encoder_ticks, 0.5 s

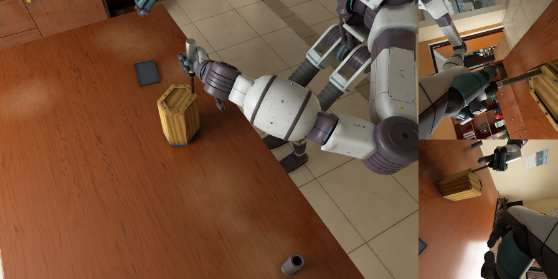R joints 95 73 -55 119 81 -52 -43, 721 -311 335, 62 -17 -76, 26 97 0, 1, tips 24 43 133, 27 74 135, 9 54 92. L joints 105 52 -77 110 -46 34 49, 719 -3 322, 66 -66 -36, 71 70 1, 0, tips 85 -117 97, 31 -42 85, 7 -42 71. Torso joints 417. Base. Camera 962 710 1008, -26 -49 -83, -89 46 1
3131,2883,1426,3408,2966,1451,1562,1,24,43,133,27,74,135,9,54,92,3248,2645,1168,3303,1522,2440,2603,0,85,-117,97,31,-42,85,7,-42,71,417,0,0,2048

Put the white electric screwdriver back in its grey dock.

3131,2882,1426,3407,2965,1451,1562,1,24,43,133,27,74,135,8,54,92,2985,2664,1406,3279,1771,2478,2321,0,83,-118,98,32,-43,80,7,-45,70,417,0,0,2048
